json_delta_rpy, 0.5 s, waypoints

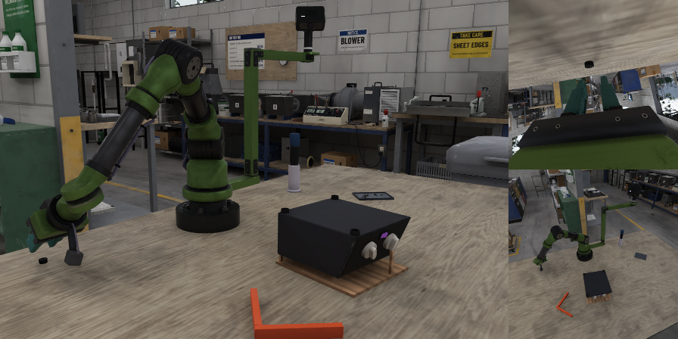R -72 -408 49, -80 0 -60, 0 -100 0, 28. Camera 821 -805 378, -62 76 -20, 77 64 0

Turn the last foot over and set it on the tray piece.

{"arm": {"position": {"x": -4.4, "y": 1.4, "z": -29.5}}}
